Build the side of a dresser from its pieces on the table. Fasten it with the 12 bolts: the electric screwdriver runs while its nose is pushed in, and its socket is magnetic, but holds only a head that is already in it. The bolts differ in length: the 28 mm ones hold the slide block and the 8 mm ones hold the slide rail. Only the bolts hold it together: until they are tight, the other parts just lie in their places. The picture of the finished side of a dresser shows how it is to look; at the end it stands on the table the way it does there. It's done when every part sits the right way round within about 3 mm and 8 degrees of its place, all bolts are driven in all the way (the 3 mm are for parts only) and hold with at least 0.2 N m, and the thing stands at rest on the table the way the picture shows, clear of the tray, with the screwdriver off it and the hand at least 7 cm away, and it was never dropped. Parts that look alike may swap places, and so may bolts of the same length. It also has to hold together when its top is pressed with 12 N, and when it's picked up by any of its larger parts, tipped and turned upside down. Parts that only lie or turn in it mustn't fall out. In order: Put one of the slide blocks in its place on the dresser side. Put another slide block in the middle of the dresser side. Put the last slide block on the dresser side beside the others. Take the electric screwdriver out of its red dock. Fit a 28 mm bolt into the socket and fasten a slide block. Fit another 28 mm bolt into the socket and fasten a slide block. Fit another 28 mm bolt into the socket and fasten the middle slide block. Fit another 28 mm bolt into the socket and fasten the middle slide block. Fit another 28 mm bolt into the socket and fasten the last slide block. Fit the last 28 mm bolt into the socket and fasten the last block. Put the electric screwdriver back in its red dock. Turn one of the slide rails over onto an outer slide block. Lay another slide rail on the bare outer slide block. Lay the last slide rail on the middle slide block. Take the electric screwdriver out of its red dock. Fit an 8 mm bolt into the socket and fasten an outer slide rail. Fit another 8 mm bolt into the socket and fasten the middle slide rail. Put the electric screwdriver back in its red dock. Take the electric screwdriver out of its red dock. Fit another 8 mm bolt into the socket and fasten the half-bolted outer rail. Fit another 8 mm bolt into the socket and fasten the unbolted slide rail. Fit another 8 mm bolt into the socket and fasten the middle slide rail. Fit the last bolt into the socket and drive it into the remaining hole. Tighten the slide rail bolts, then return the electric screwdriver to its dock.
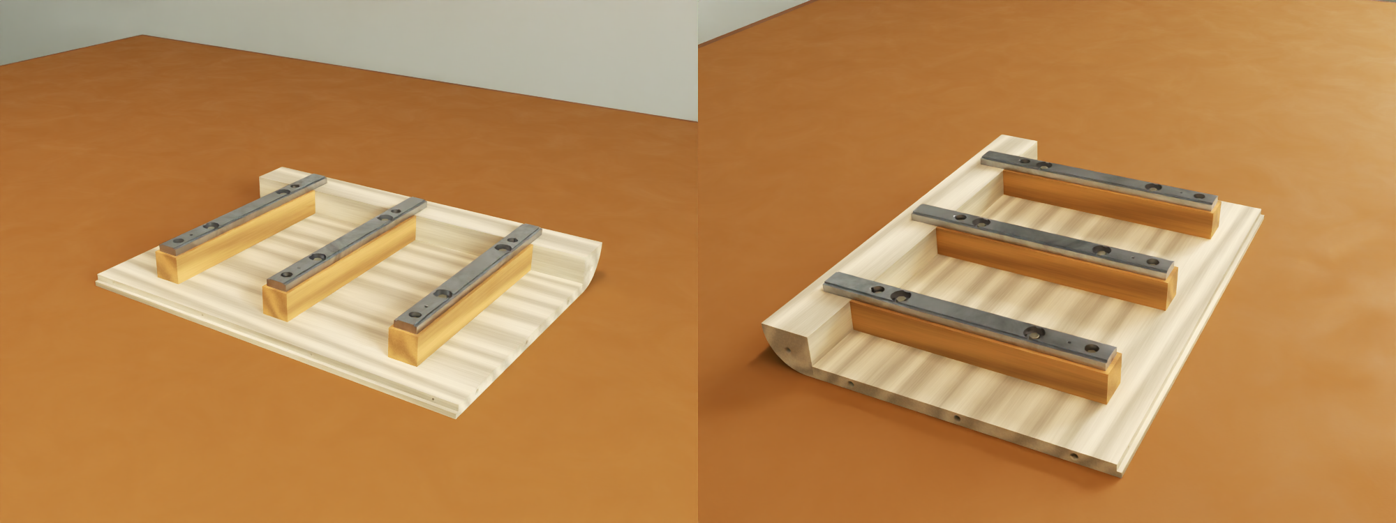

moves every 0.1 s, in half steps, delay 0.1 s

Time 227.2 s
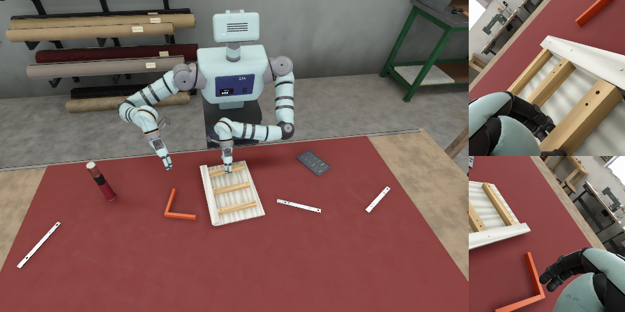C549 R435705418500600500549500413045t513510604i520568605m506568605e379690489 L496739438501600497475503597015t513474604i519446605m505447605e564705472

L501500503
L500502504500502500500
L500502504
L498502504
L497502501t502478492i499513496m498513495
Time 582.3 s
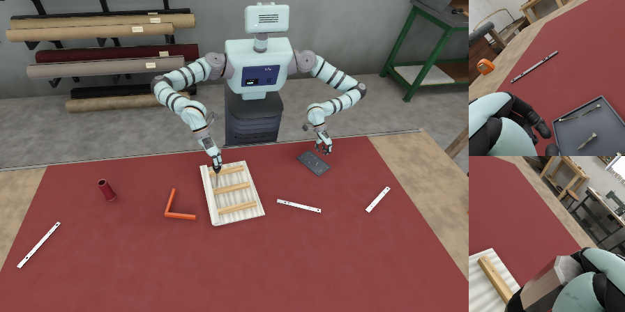C549 R487688407508600506548502412025t513519604i519559605m503555605e427655483 L612733461489598482423503563003t514472591i515450592m506463562e660687527

hold
hold
hold
hold
hold
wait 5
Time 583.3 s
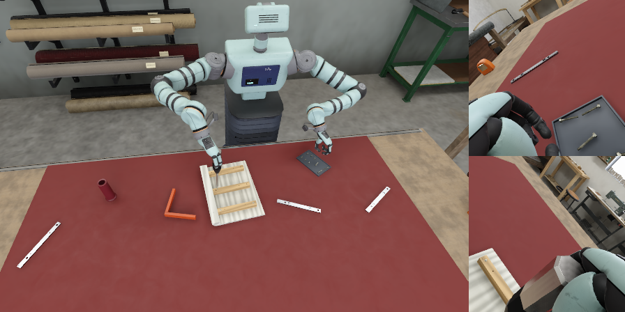C549 R487688407508600506548502412025t513519604i519559605m503555605e427655483 L612733461489598482423503563003t514472591i515450592m506463562e660687527

hold
Rm501497499
hold
Ri497481494
hold
Ri498481494
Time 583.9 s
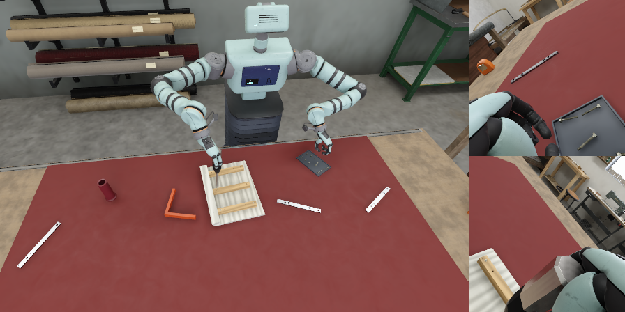C549 R487688407508600506548502412025t514519604i519559605m504555605e427655483 L612733461489598482423503563003t514472591i515450592m506463562e660687527

Rm500498499
hold
Rt501520494
hold
hold
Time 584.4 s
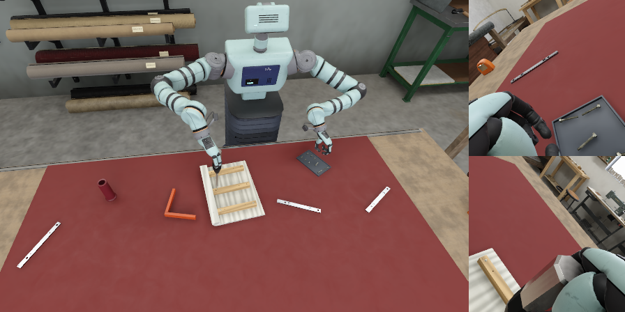C549 R487688407508600506548502412025t515519604i517559605m504554605e427655483 L612733461489598482423503563003t514472591i515450592m506463562e660687527

hold
Rt501520494
hold
hold
hold
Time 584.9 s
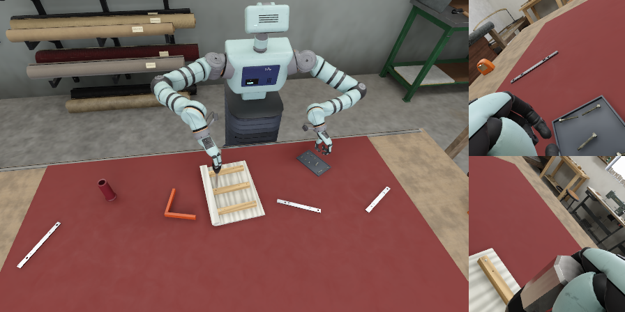C549 R487688407508600506548502412025t514519604i517559605m504555605e427655483 L612733461489598482423503563003t514472591i515450592m506463562e660687527

hold
hold
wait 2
Rt501520494
hold
hold
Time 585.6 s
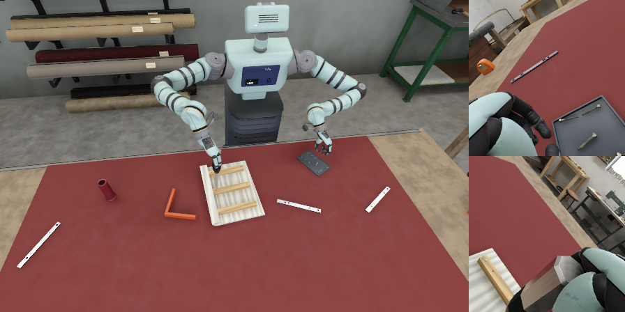C549 R487688407508600506548502412025t513519604i517559605m504555605e427655483 L612733461489598482423503563003t514472591i515450592m506463562e660687527

hold
hold
hold
Rt503520494
hold
R498496505
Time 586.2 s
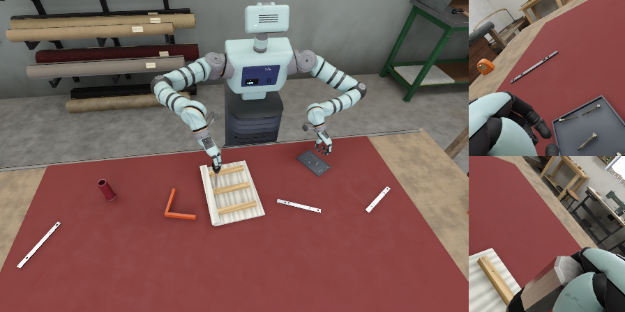C549 R487688407508600506548502412025t512519604i517559605m504555605e427655483 L612733461489598482423503563003t514472591i515450592m506463562e660687527

R496498509
R493500510
R492502507
R496502505
R501500503
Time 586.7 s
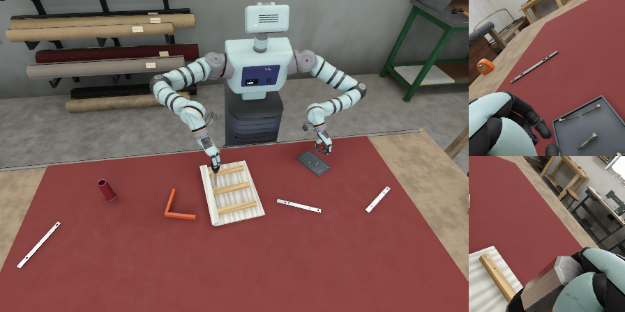C549 R486690408508600506547501412025t512519604i517559605m504555605e426656484 L612733461489598482423503563003t514472591i515450592m506463562e660687527

R501498503
R501498503
hold
hold
hold
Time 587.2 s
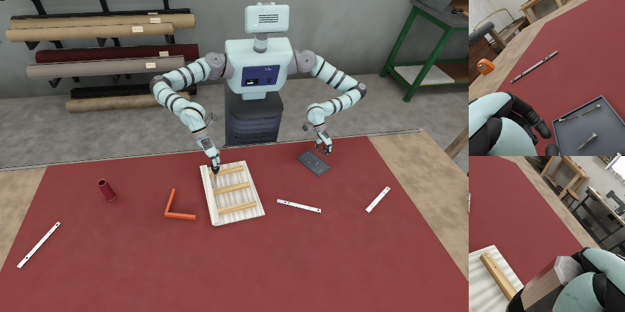C549 R486691408508600506548501412025t512519604i517559605m504555605e426656484 L612733461489598482423503563003t514472591i515450592m506463562e660687527

hold
hold
hold
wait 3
R500496504
R502496505
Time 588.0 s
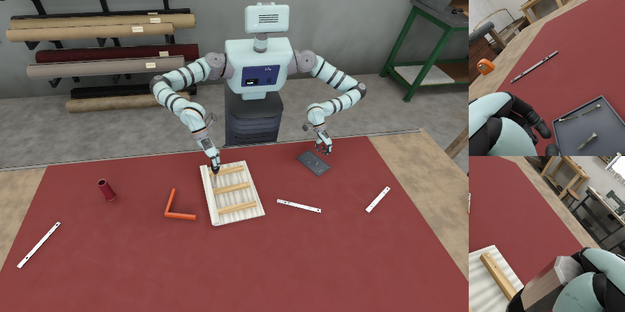C549 R486691408508600506548502412025t512519604i517559605m504555605e426656484 L612733461489598482423503563003t514472591i515450592m506463562e660687527

R502498505
R503498503
R501498503
R501498503
R500500504
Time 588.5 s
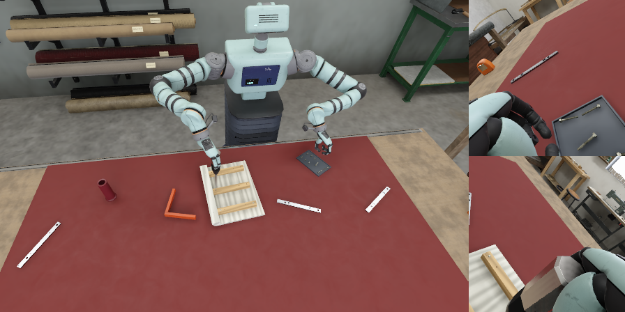C549 R486692408508600506548502412025t512519604i517559605m504555605e426656484 L612733461489598482423503563003t514472591i515450592m506463562e660687527

R501502503
R499506502
R499508502 L499498502
R499492502
hold
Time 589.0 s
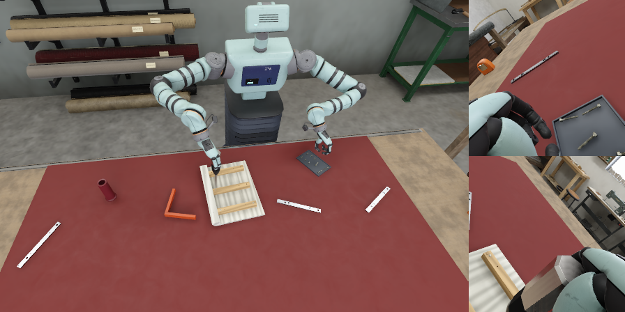C549 R486693408508600506548502412025t512519604i517559605m504555605e425657484 L612733461489598482423503563003t514472591i515450592m506463562e660687527

hold
hold
hold
R501494503 L501496503
hold
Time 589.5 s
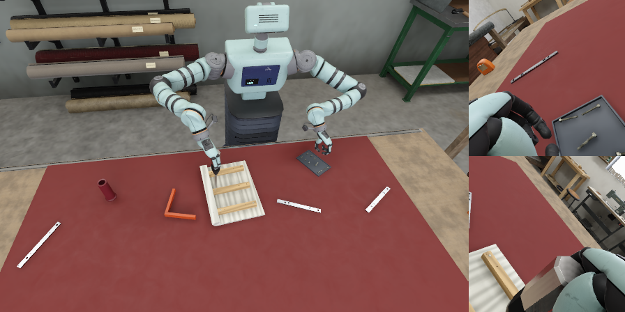C549 R486692408508600506548501412025t512519604i517559605m504555605e425657484 L612733461489598482423503563003t514472591i515450592m506463562e660687527

hold
hold
R501492503m500498500
hold
R501490503t503520494
R501488503
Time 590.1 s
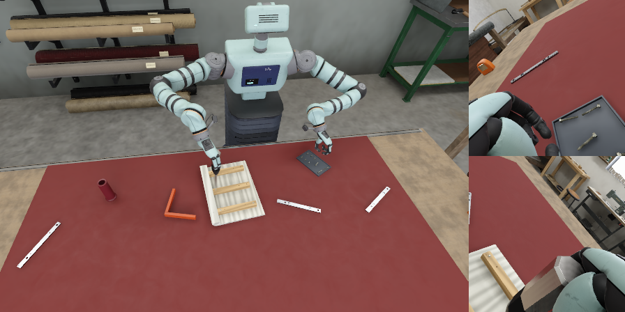C549 R486692408508600506548502412025t512519604i517559605m503555606e426657484 L612733461489598482423503563003t514472591i515450592m506463562e660687527

hold
R498492504
hold
hold
R501494503
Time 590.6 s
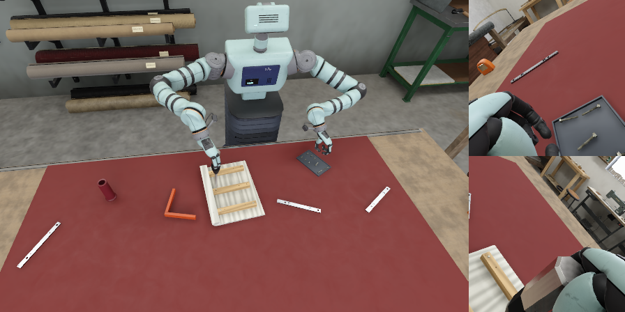C549 R486691408508600506548501412025t512519604i517559605m503555606e426656484 L612733461489598482423503563003t514472591i515450592m506463562e660687527

hold
hold
Rm500497499
hold
hold
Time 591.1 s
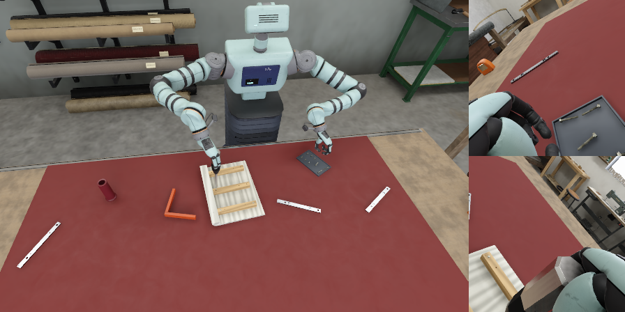C549 R486691408508600506548502412025t513519604i517559605m503555606e426656484 L612733461489598482423503563003t514472591i515450592m506463562e660687527

Rm500498499
hold
R498496504
R497496503
R499498502
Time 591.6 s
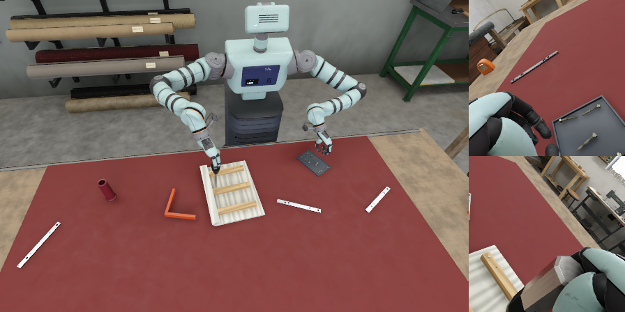C549 R486691408508600506548502412025t513519604i517559605m503555605e426656484 L612733461489598482423503563003t514472591i515450592m506463562e660687527

R501500503
R501500503
R501500503
R501502503
R501494503
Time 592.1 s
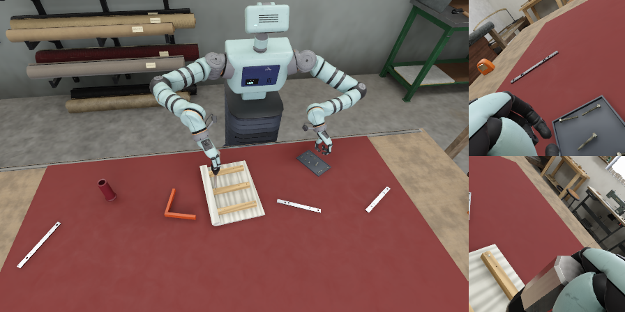C549 R486692408508600506548501412025t513519604i517559605m503555605e426657484 L612733461489598482423503563003t514472591i515450592m506463562e660687527

R499494502
hold
Rt502520494
hold
hold
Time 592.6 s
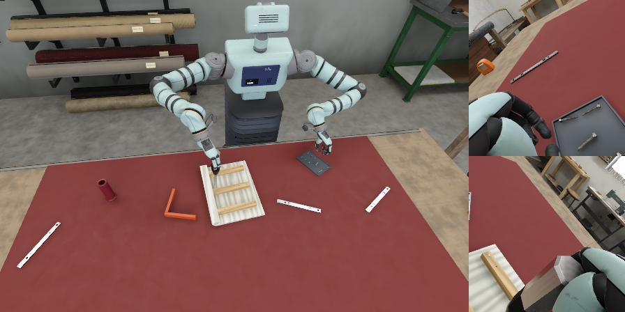C549 R486692408508600506548502412025t513519604i517559605m503555605e426657484 L612733461489598482423503563003t514472591i515450592m506463562e660687527

hold
hold
hold
hold
R501494503
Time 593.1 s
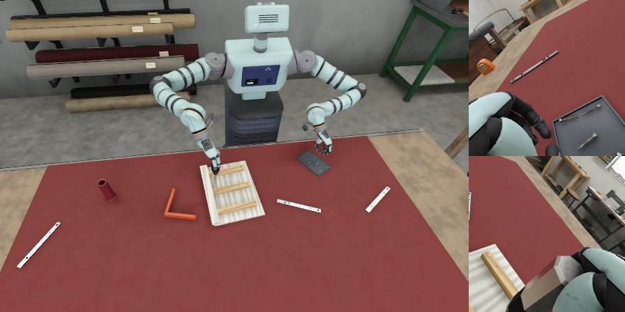C549 R486692408508600506547502412025t512519604i517559605m503555605e426657484 L612733461489598482423503563003t514472591i515450592m506463562e660687527

R501492503
R500490504
R500488504
R502488505
R502490505
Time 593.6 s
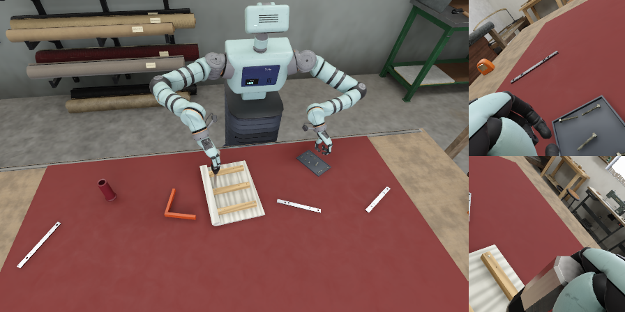C549 R486691408508600506548501412025t512519604i517559605m503555605e425656484 L612733461489598482423503563003t514472591i515450592m506463562e660687527

hold
R501494503
Ri500482494
hold
hold
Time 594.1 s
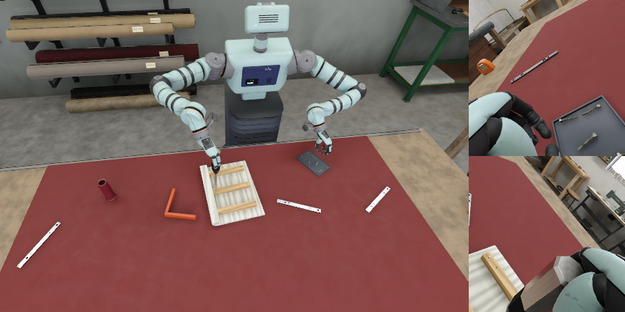C549 R486691408508600506548502412025t512519604i517559605m503555605e426656484 L612733461489598482423503563003t514472591i515450592m506463562e660687527

hold
hold
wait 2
R498496504501500498500
R497496503500500496500
R495494502
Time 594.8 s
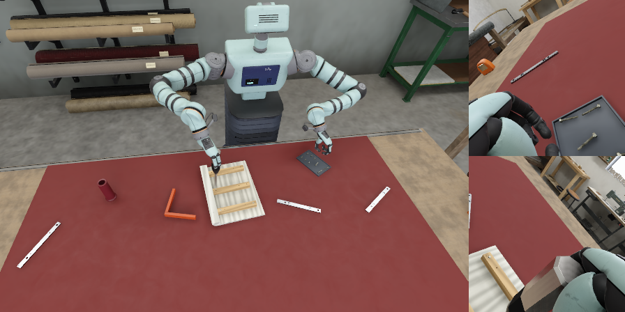C549 R486691408508599506548502412025t512519604i518559605m503555605e425656484 L612733461489598482423503563003t514472591i515450592m506463562e660687527

R495494502501500498500
R497496501502500496500
R497496501
R497494501499500497500t504520494
R497494503
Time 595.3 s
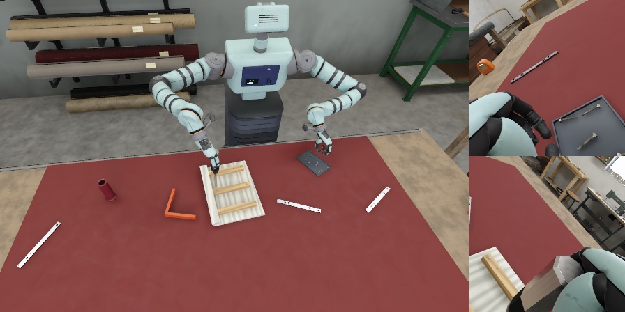C549 R485691408511599507548501412025t512519604i518559605m503555605e425657485 L612733461489598482423503563003t514472591i515450592m506463562e660687527

R497498503501500498500
hold
R501498503
R501500503
R501502503
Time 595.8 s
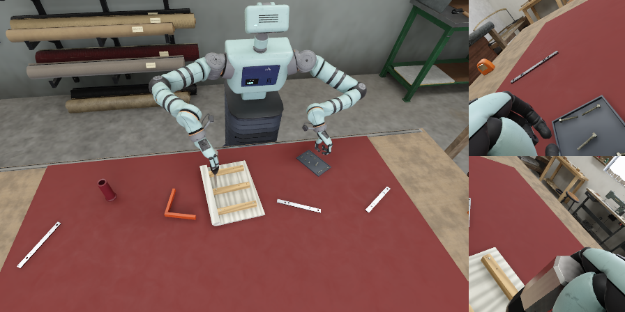C549 R484692408513599507548500412025t512519604i518559605m503555605e424657485 L612733461489598482423503563003t514472591i515450592m506463562e660687527

R501494503
hold
hold
hold
hold
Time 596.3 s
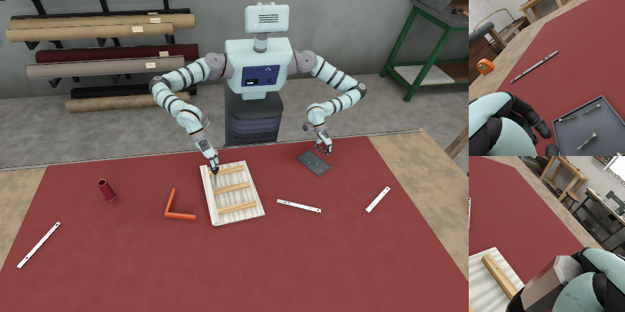C549 R484692408513599507548500412025t513519604i518559605m503555605e425657485 L612733461489598482423503563003t514472591i515450592m506463562e660687527

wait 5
R499492502
R499490502
R499484502
R502480501
R504478500
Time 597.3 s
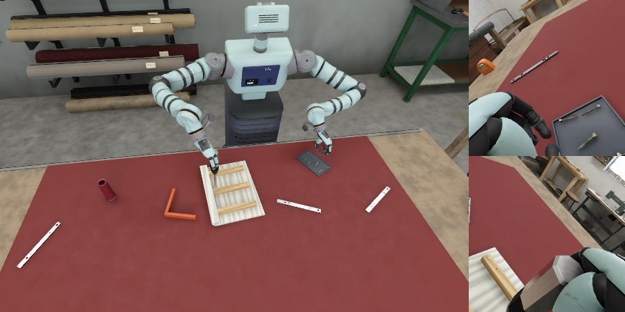C549 R484691408513599507548500412025t513519604i518559605m503555605e425657485 L612733461489598482423503563003t514472591i515450592m506463562e660687527

R506480496
R509484495
R509488495
R505490498
hold
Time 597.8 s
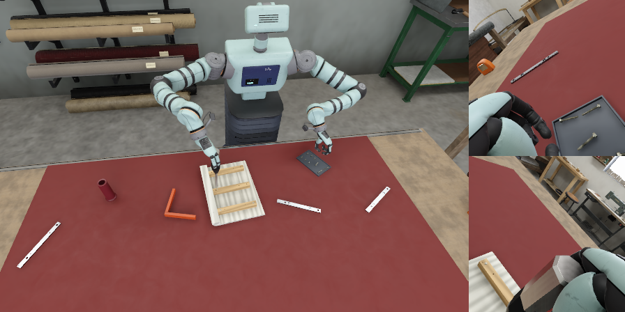C549 R486688406512599507548500412025t513519604i518559605m503555605e427656483 L612733461489598482423503563003t514472591i515450592m506463562e660687527

R501494503
hold
hold
hold
hold
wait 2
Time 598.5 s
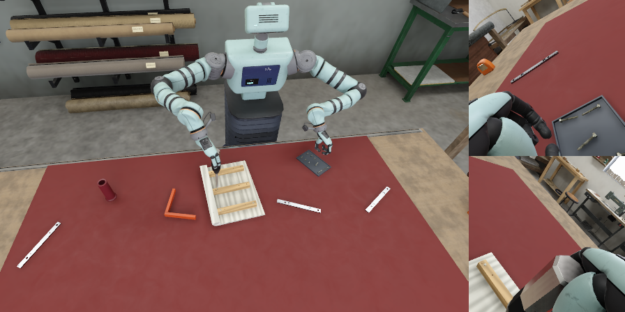C549 R486688406513599507548500412025t513519604i518559605m503555605e427656483 L612733461489598482423503563003t514472591i515450592m506463562e660687527

hold
hold
hold
hold
hold
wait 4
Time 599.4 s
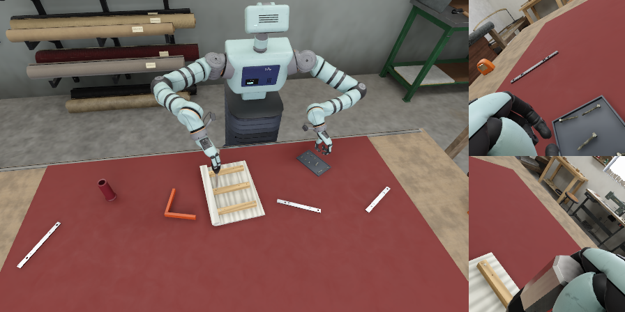C549 R486687406513599507548500412025t513519604i518559605m503555605e427656483 L612733461489598482423503563003t514472591i515450592m506463562e660687527

Rt502520494
hold
hold
Rt503520494
hold
hold
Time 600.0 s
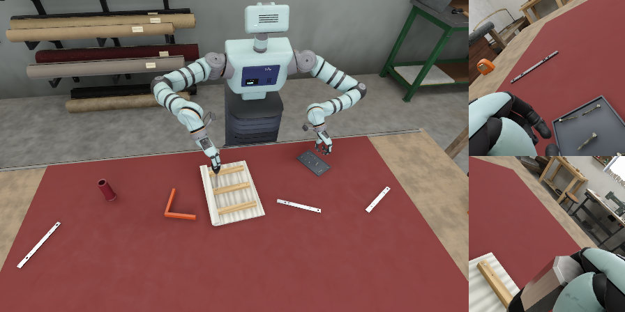C549 R486687406513599507548500412025t512519604i518559605m503555605e427656483 L612733461489598482423503563003t514472591i515450592m506463562e660687527

Rt504520494
hold
hold
hold
hold
hold
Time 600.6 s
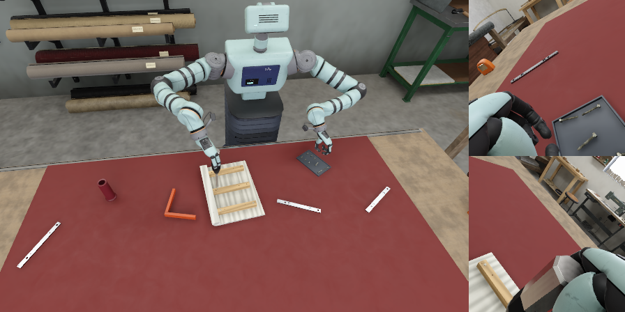C549 R486687406513599507548500412025t513519604i518559605m503555605e427656483 L612733461489598482423503563003t514472591i515450592m506463562e660687527

R500496504
R497498507
R493500510
R493500510
R493502510
R493504510
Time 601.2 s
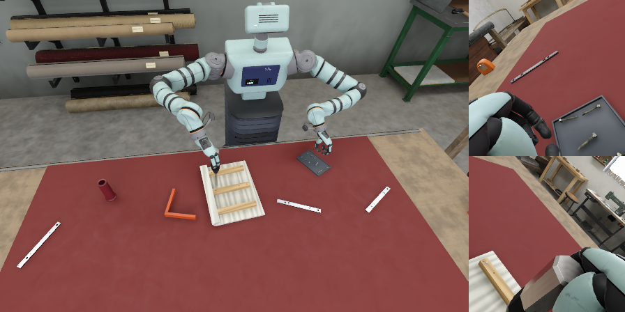C549 R485689407513599507548500412025t513519604i518559605m503555605e426656484 L612733461489598482423503563003t514472591i515450592m506463562e660687527

R497504507
R499502506
hold
R498496504
Rm501498500
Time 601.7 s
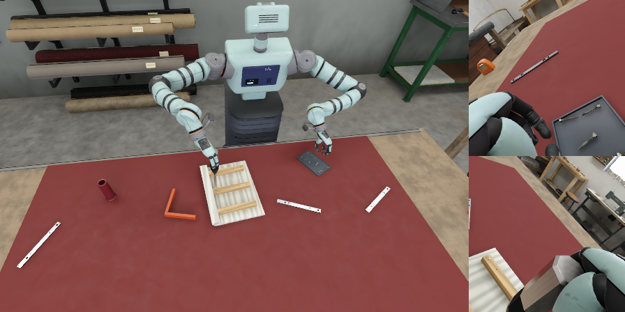C549 R484691408512599507548500412025t513519604i518559605m503555605e424657485 L612733461489598482423503563003t514472591i515450592m506463562e660687527

R501496503
hold
hold
hold
Rm500498499
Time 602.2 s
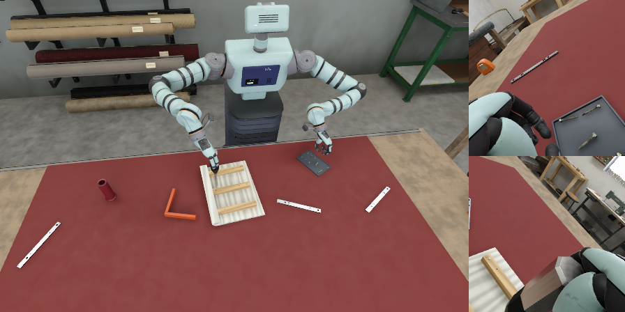C549 R484691408513599507548500412025t513519604i518559605m504555606e424657485 L612733461489598482423503563003t514472591i515450592m506463562e660687527

hold
hold
hold
R500496504
R500498504
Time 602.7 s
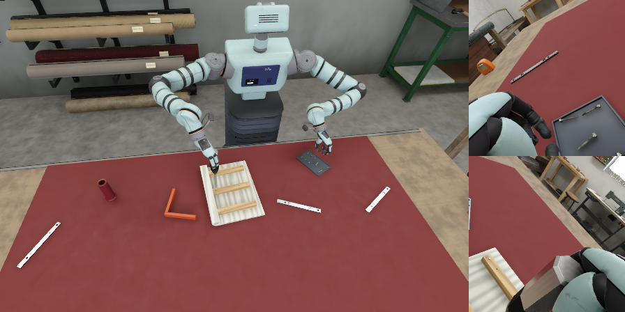C549 R484691408513599507548500412025t513519604i518559605m503555606e424657485 L612733461489598482423503563003t514472591i515450592m506463562e660687527

R500498504
R501498503
R499498502
R498502504
R500504504
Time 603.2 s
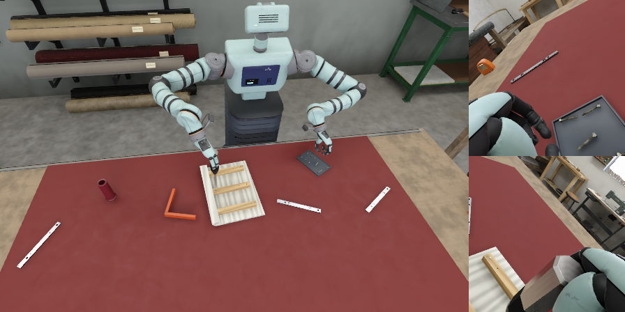C549 R484692408513599507548500412025t513519604i518559605m503555605e424657485 L612733461489598482423503563003t514472591i515450592m506463562e660687527

R501494503
hold
hold
hold
hold
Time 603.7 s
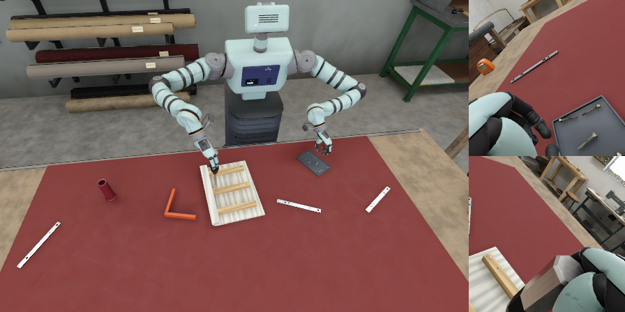C549 R484692408513599507548500412025t513519604i518559605m503555605e424657485 L612733461489598482423503563003t514472591i515450592m506463562e660687527

hold
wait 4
R499494502
R499492502
R499488502
hold
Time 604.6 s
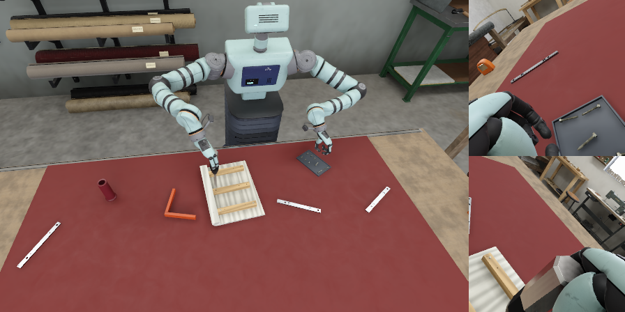C549 R484692408512599507548500412025t513519604i518559605m503555605e424657485 L612733461489598482423503563003t514472591i515450592m506463562e660687527

R499490502
hold
hold
hold
hold
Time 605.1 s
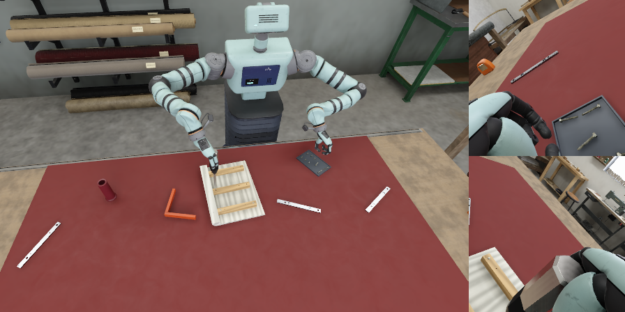C549 R484691408513599507548500412025t513519604i518559605m503555605e424657485 L612733461489598482423503563003t514472591i515450592m506463562e660687527

hold
hold
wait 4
R501496503
R503498503
R501498503
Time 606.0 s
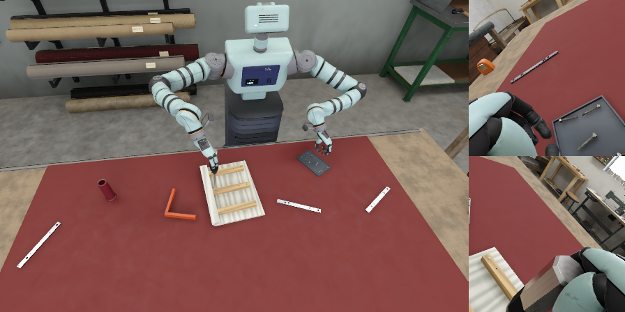C549 R484691408513599507548500412025t513519604i518559605m503555605e424657485 L612733461489598482423503563003t514472591i515450592m506463562e660687527

R498500504
R498502505
R498502505
R501504503
R501506503
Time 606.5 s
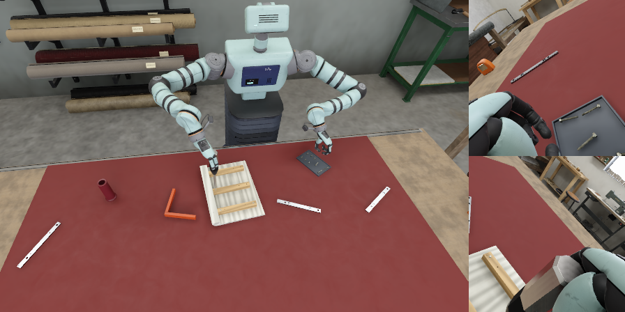C549 R484693408513599507548500412025t513519604i518559605m503555605e424658486 L612733461489598482423503563003t514472591i515450592m506463562e660687527

R501506503
R501504503
R503504503
R503502503
R501500503
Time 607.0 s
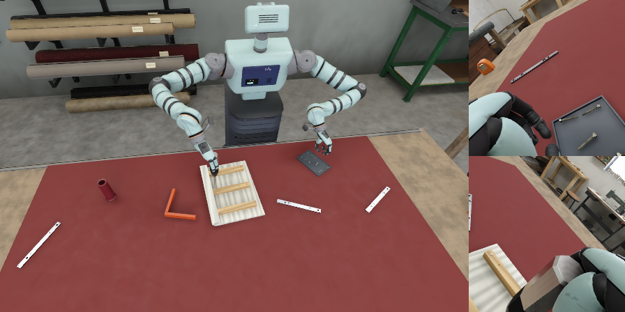C549 R484696408513599507548500412025t513519604i518559605m503555605e424659486 L612733461489598482423503563003t514472591i515450592m506463562e660687527

R501498503
R501498503
R498498504
R498498504
R501496503
